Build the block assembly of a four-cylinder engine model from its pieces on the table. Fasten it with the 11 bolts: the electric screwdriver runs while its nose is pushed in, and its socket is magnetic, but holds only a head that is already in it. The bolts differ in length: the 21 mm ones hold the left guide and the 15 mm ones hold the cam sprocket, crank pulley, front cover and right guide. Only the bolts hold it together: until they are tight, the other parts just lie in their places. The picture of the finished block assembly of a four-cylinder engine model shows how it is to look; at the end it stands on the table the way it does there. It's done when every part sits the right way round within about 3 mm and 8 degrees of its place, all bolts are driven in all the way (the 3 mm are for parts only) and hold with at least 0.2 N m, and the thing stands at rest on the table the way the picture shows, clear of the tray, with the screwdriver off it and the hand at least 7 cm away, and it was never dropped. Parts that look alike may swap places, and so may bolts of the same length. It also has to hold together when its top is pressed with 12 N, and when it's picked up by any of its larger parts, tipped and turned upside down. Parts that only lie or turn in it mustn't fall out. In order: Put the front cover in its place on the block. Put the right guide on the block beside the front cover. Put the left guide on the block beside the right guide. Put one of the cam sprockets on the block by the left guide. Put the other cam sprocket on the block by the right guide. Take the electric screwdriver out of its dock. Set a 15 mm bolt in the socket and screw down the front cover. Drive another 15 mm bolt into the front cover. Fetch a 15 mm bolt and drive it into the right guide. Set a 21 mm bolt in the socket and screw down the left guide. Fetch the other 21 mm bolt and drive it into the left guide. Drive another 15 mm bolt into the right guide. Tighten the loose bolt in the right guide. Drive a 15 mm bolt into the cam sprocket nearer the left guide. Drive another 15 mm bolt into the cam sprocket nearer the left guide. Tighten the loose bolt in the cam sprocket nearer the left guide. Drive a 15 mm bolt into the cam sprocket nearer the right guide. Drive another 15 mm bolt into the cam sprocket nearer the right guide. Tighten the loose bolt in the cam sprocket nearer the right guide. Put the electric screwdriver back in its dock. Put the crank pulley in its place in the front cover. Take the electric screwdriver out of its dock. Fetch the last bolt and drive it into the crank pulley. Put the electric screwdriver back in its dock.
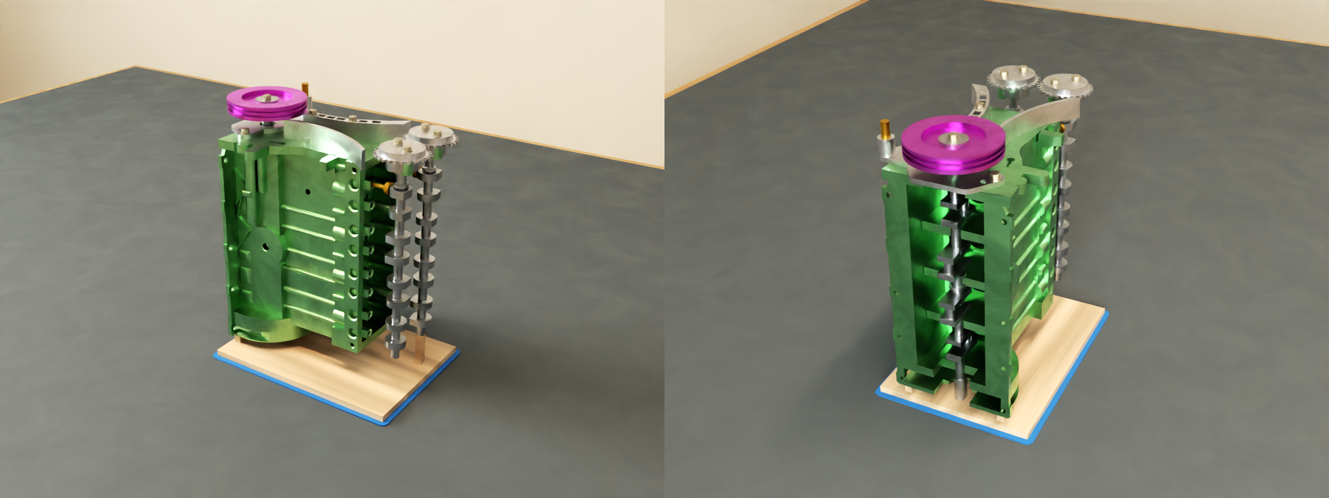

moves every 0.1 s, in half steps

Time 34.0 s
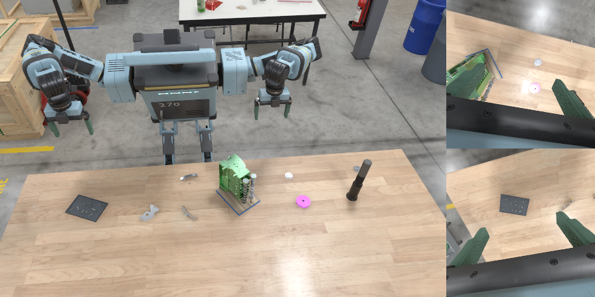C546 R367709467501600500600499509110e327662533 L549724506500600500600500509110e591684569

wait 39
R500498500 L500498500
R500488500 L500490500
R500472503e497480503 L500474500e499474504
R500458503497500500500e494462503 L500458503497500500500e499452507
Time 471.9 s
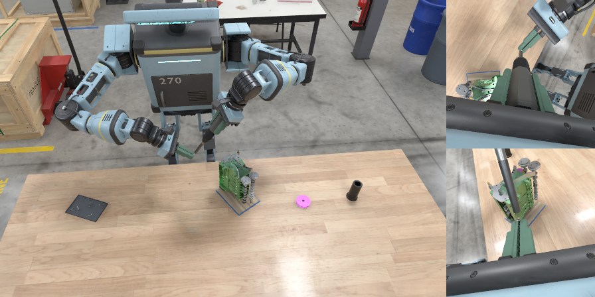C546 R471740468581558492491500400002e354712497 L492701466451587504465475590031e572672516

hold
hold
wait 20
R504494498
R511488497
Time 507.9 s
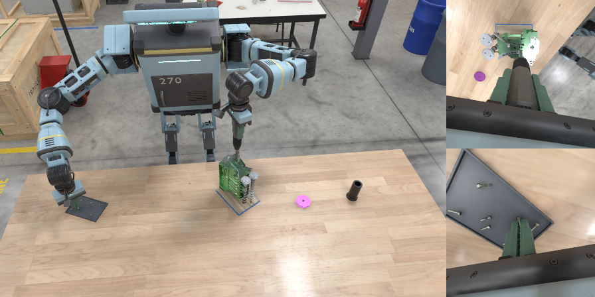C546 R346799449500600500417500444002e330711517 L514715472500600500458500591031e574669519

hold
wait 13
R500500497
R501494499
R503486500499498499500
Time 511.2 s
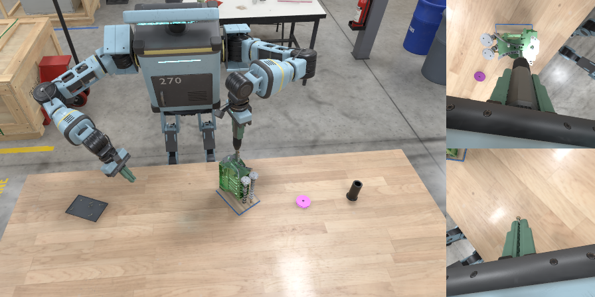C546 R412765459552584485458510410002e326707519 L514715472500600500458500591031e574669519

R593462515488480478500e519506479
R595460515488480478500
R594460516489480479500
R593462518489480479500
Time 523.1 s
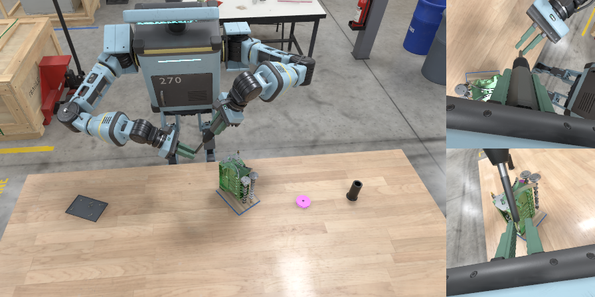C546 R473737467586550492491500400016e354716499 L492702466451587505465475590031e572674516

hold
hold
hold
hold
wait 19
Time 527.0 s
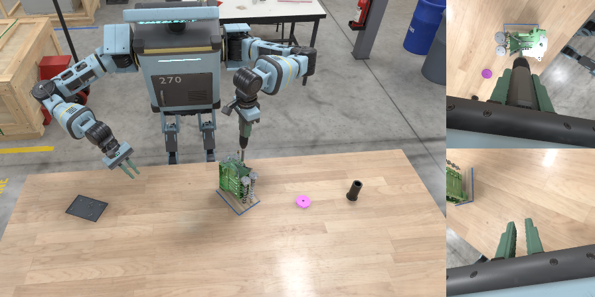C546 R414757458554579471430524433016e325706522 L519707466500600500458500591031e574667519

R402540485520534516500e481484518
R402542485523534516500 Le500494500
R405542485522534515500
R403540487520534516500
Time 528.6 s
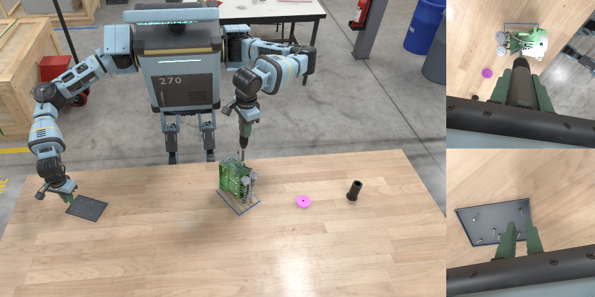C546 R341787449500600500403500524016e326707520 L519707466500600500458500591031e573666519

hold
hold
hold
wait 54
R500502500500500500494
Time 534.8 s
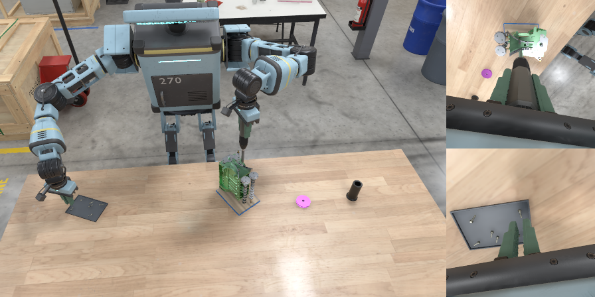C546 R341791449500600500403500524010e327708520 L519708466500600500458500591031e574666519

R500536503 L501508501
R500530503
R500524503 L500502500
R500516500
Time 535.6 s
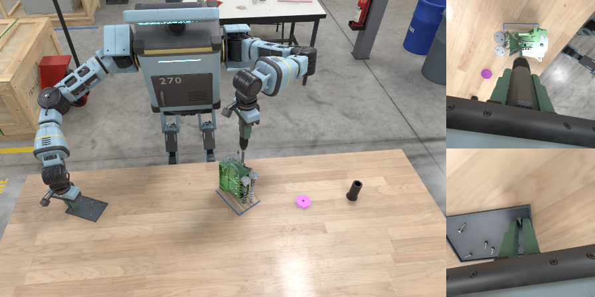C546 R341799449500600500403500524009e329712519 L519709466500600500458500591031e574667519

hold
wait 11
R500500500501500499491
L500500500
R501500499500500500500 L501498499
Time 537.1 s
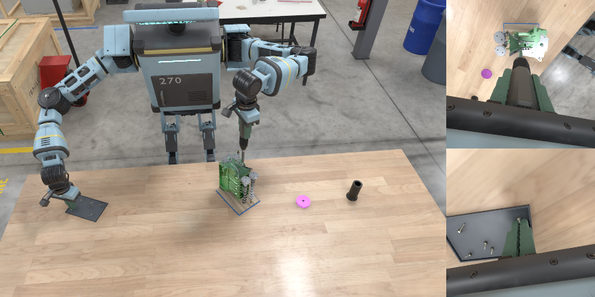C546 R341799449500600500403500524002e329712518 L519709466500600500458500591031e574667519

L500496497
L500494497
hold
hold
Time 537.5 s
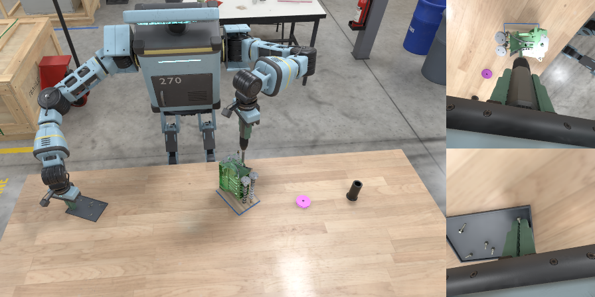C546 R341799449500600500403500524002e329712518 L520708465500600500458500591031e574667519

L499500501
L500502500
L500504500
hold
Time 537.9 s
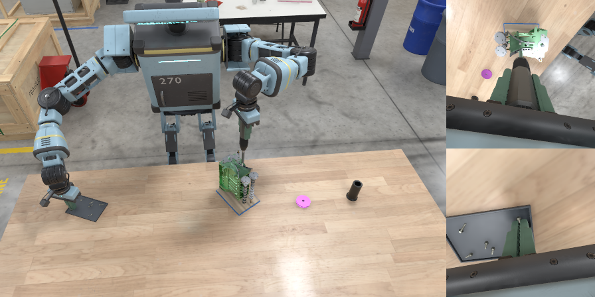C546 R341799449500600500403500524002e329712518 L519709466500600500458500591031e574667519

hold
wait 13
L501500501
L500510503
L499520501
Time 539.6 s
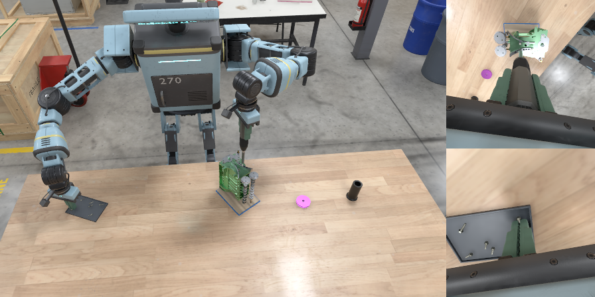C546 R341799449500600500403500524002e329712518 L520710466500600500458500591031e574667519

L500520500
L500514500
hold
hold
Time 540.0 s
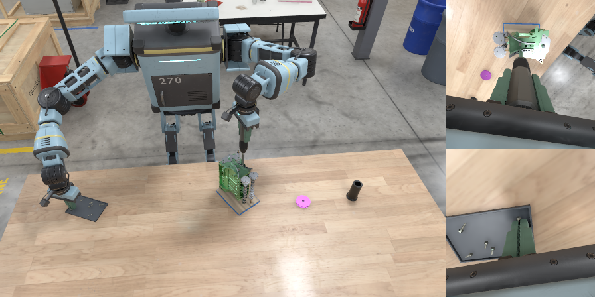C546 R341799449500600500403500524002e329712518 L519713466500600500458500591031e574669519

L500506500
R500500500
Le501522496
L500510500
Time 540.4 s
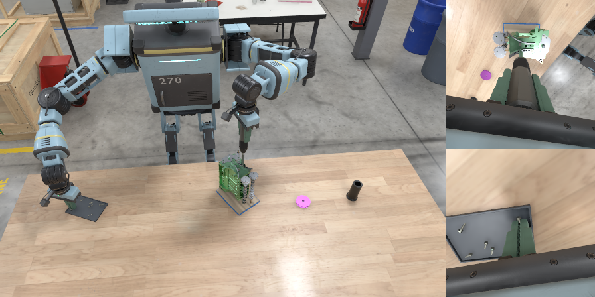C546 R341799449500600500403500524002e329712518 L519713466500600500458500591031e574670519

hold
hold
hold
L500510500
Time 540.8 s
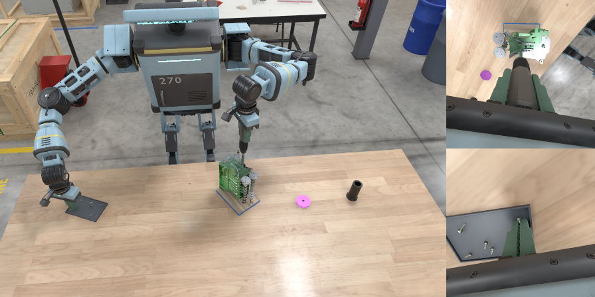C546 R341799449500600500403500524002e329712518 L519713466500600500458500591031e574671518

hold
hold
hold
R500496500 L500510500
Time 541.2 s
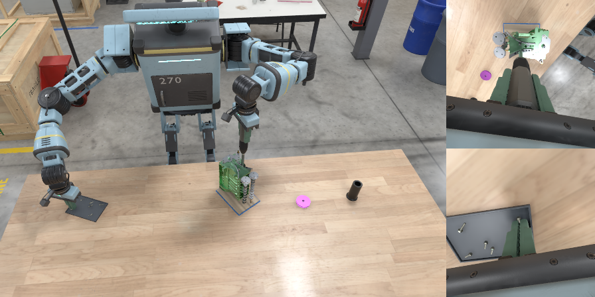C546 R341799449500600500403500524002e329712518 L519713466500600500458500591031e574671518

R500488500
R507476501499498499500
R517466502497494497500 L501510501
R534458504493486496500
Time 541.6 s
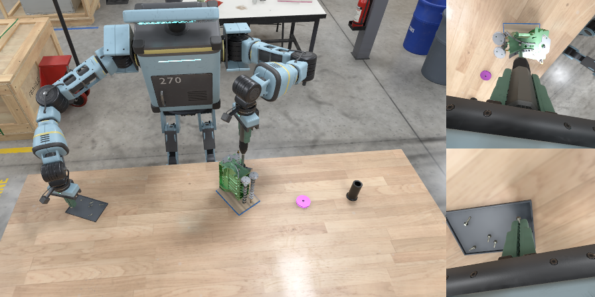C546 R343794450501600499402501522002e327710520 L519714466500600500458500591031e574672518

R555454505488478492500 L500510500
R571458506485470489500 L500510500
R584462507482466487500
R592466509481462485500 L500510500
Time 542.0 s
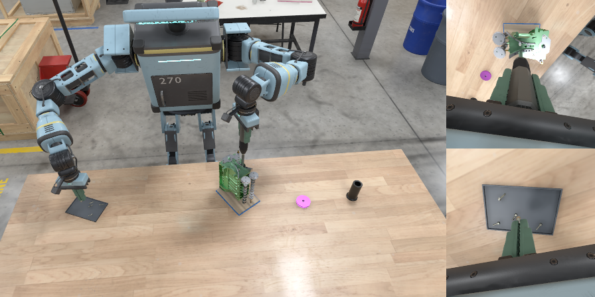C546 R355786451508599490400508504002e323706524 L519714466500600500458500591031e574672518

R598464512481462485500 L500512500
R600464513481462485500e493490505
R600462513481462485500
R597462513481462485500
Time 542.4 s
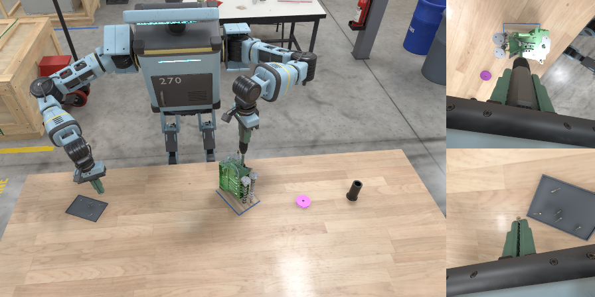C546 R378777454524595479406517471002e321705526 L519714466500600500458500591031e574672518

R597462513480462484500
R595464515481462482500
R597460513481462485500
R597460513481462485500
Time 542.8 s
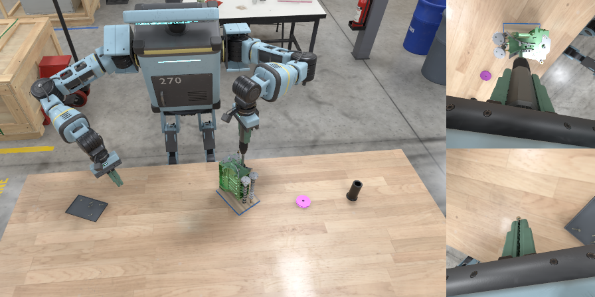C546 R396770457539589475419521446002e323706524 L519714466500600500458500591031e574672518

R597462513481462485500
R598462515481462485500e520506472 L500510500
R597462516480462487500 L500512500
R595460515481462485500
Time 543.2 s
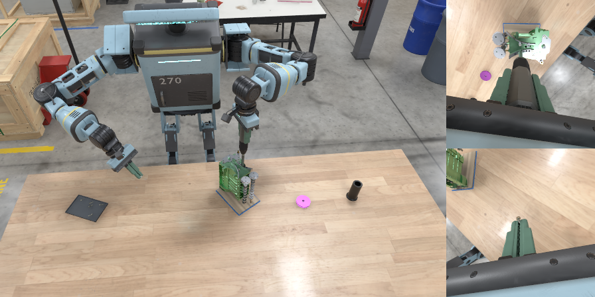C546 R420761461557579477443518420002e327708519 L519714466500600500458500591031e574672518

R595458515481462485500
R595458515480462484500
R597458519480462484500
R588462519482464487500e541508464
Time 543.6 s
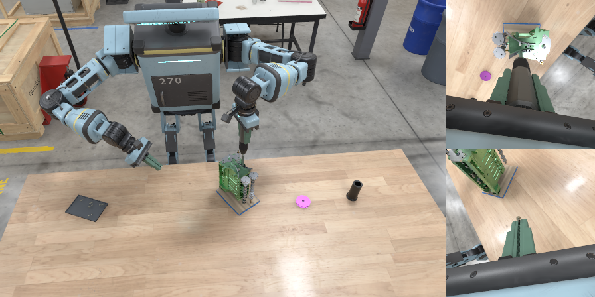C546 R441752465571569484470510405002e335712511 L519714466500600500458500591031e574672518

R581464518484466488500
R561474513487474491500
R543486510490484493500 L500514500
R524490503494492495500
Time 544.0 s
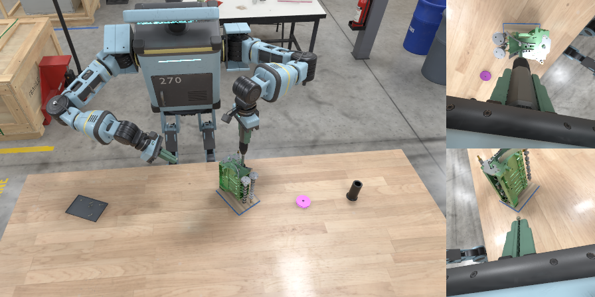C546 R455746468578562492489501401002e342713505 L519715466500600500458500591031e574672518

hold
R501500499
hold
hold
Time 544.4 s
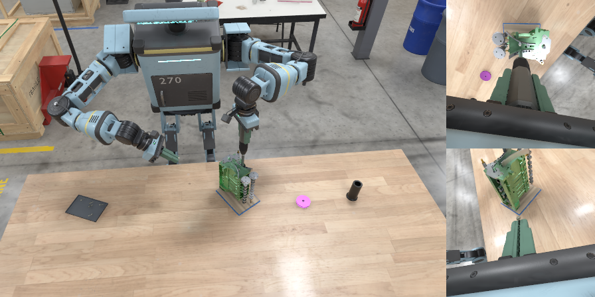C546 R456745468579561493491500400002e343713505 L519715466500600500458500591031e574672518

R500500500
hold
hold
L500512500
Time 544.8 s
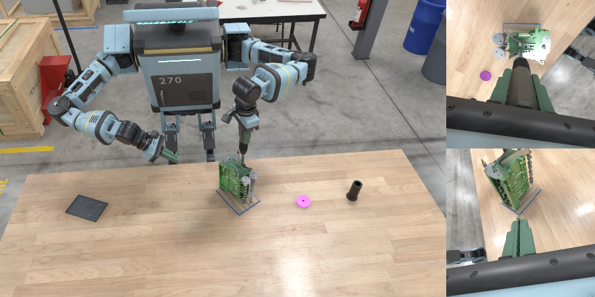C546 R456745468579561493490500400002e343713505 L519715466500600500458500591031e574672518

hold
hold
hold
hold
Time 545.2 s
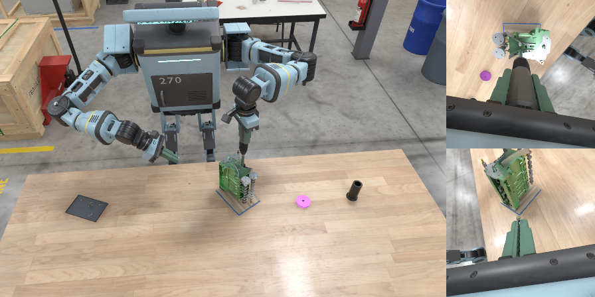C546 R456745468579561493490500400002e343713505 L519715466500600500458500591031e574672518

hold
hold
hold
hold
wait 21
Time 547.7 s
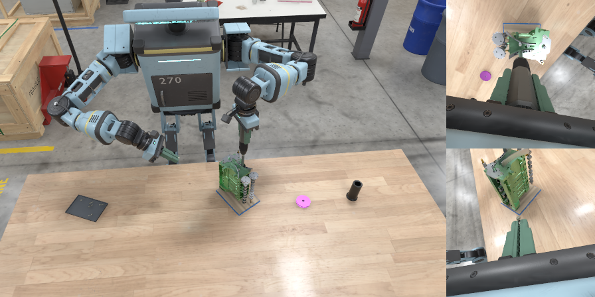C546 R456745468579561493490500400002e343713505 L519715466500600500458500591031e574672518

hold
hold
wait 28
R501500499
R508500500 L500508500
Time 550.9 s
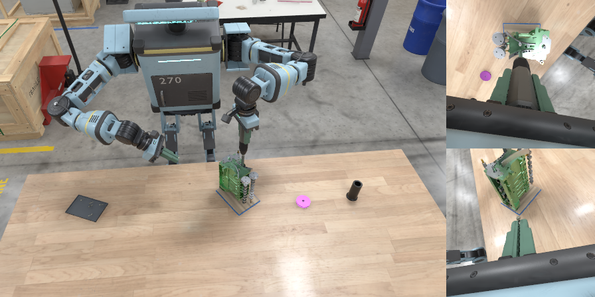C546 R456745468579561493490500400002e343713505 L519715466500600500458500591031e574672518

R518500501 L501504501
R533498500 L501496501
R541494500 L500488500
R547488500 L496478499500500503500
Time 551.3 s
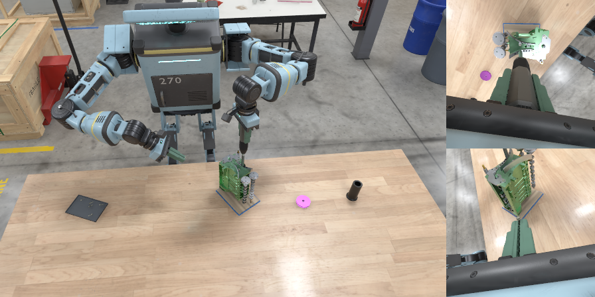C546 R462745468579561493491501400002e348714502 L520714466500600500458500591031e574672518

R545484501 L489462500502500507500
R533482503 L470460500502500515500
R520484502 L452466499501500525500
R511488500 L431472501503500538500
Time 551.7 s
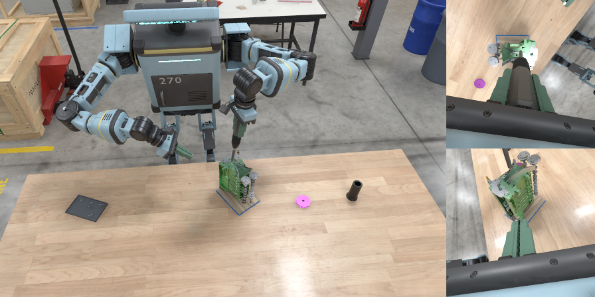C546 R470740468579561493490500400002e354713498 L512705466485599501459493591031e573670518

R506492500 L417476502505500545500
R501496501 L418484500505500545500e497520492
Re498492496 L426488500503500541500
L448490501503500530500
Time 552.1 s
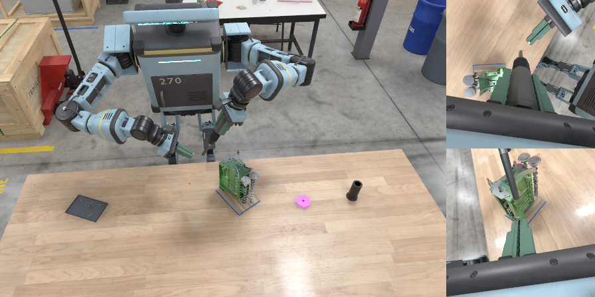C546 R470739468579561493490500400002e354713497 L495702466456589504463478590031e572675516

L468492503502500518500
L486498501502500510500
hold
R500498500 L500498500
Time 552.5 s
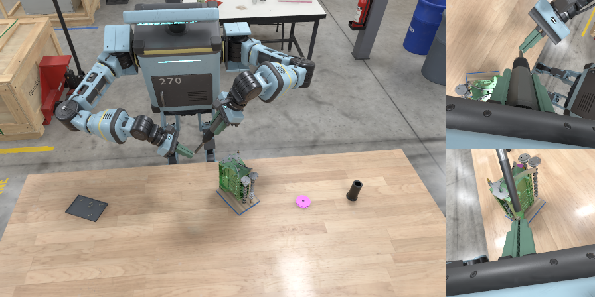C546 R470740468579561493490501400002e354712497 L492702466450587505465475590031e572676515

hold
R500500500
hold
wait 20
R503498500
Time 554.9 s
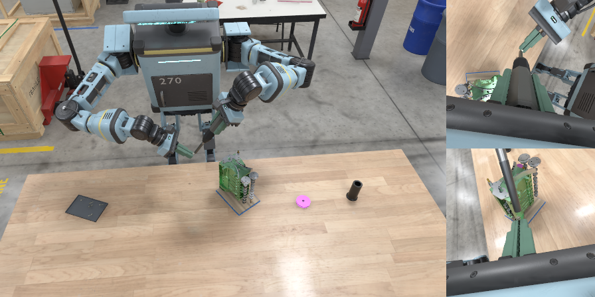C546 R470739468579561493490501400002e354712497 L492702466450587505465475590031e572676515

R507494498
R510490495
R510490495
R504492498
